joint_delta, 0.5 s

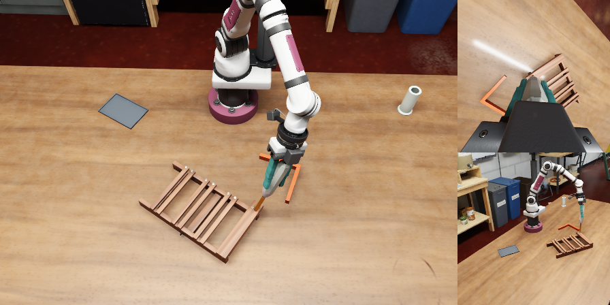R joints -27 21 107 -40 53 7, 403 126 187, 29 -20 -94, 35 -89 30, 30. Camera 903 62 1084, -55 -5 -84, -6 100 -3

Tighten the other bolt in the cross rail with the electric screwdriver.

R431522490395554598470
